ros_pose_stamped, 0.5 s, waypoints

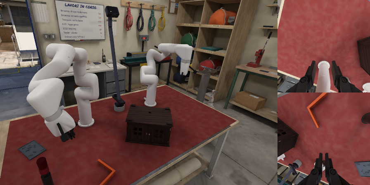R 439 -493 233, -8 35 -93, -8 -93 -35, 6. L 299 470 330, 0 0 -100, 50 -87 0, 40. Camera 1111 -556 762, -74 52 -42, 55 83 5
right_pose: {position: {x: 0.4385, y: -0.4935, z: 0.2333}, orientation: {x: -0.982, y: 0.033, z: 0.046, w: 0.178}}
right_gripper: {position: 0.0061}
left_pose: {position: {x: 0.2990, y: 0.4696, z: 0.3299}, orientation: {x: -0.966, y: -0.260, z: -0.002, w: 0.001}}
left_gripper: {position: 0.0395}

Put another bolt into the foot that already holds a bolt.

right_pose: {position: {x: 0.5143, y: -0.3011, z: 0.2362}, orientation: {x: -0.917, y: -0.229, z: -0.011, w: 0.326}}
right_gripper: {position: 0.0002}
left_pose: {position: {x: 0.2989, y: 0.4697, z: 0.3299}, orientation: {x: -0.966, y: -0.260, z: -0.002, w: 0.000}}
